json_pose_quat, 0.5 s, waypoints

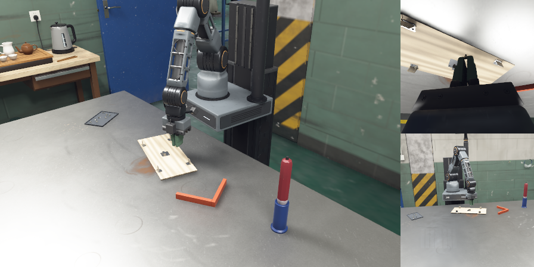R 372 197 822, 0 0 -100, -42 91 0, 5. Base. Camera 964 1217 1477, -50 -73 -47, -82 57 -2
{"arm": {"position": [0.372, 0.197, 0.822], "rotation": [0.002, 0.216, -0.976, 0.000], "gripper": 0.005}, "base": [0.000, 0.000, 0.000]}

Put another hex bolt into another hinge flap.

{"arm": {"position": [0.379, 0.092, 0.823], "rotation": [0.003, -0.096, -0.995, 0.003]}}
